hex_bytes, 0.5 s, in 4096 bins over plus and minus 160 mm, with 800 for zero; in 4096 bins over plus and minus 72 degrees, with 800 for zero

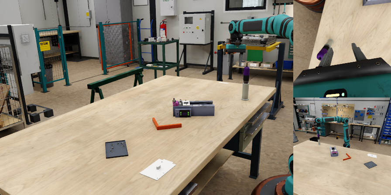R 534 353 1737, -5 99 -8, -100 -6 -3, 59. Base. Camera 1361, -1 30 95, 100 5 0

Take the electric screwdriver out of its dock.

6A545073B84378C7E26F7800800800
